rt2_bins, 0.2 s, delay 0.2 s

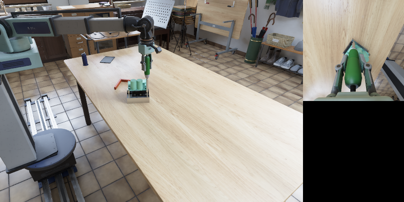R 639 -536 994, 1 0 -100, -98 -21 -1, 31. Base. Camera 142 -1405 1428, 43 71 -55, 86 -52 1

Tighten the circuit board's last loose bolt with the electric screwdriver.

0 128 128 128 128 128 128 254 128 128 128
